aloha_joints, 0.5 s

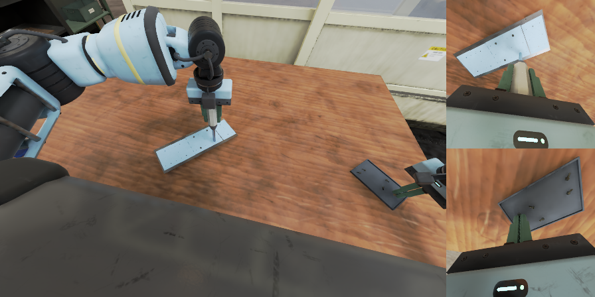R joints 89 80 -72 103 -98 79 -95, 439 -488 787, 0 0 -100, 89 46 0, 2. L joints 120 31 -87 100 -90 93 79, 512 122 898, 0 0 -100, 17 -99 0, 30. Torso joints 361. Base. Camera 197 15 1247, 51 12 -85, 22 -97 0
[2.089, 0.541, -1.512, 1.742, -1.573, 1.624, 1.374, 0.27, 1.560, 1.399, -1.248, 1.793, -1.708, 1.386, -1.657, 0.01, 0.361, 0.000, 0.000, 0.000]

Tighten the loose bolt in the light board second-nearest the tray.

[2.067, 0.590, -1.482, 1.736, -1.539, 1.592, 1.319, 0.13, 1.560, 1.398, -1.248, 1.793, -1.708, 1.387, -1.656, 0.00, 0.360, 0.000, 0.000, 0.000]
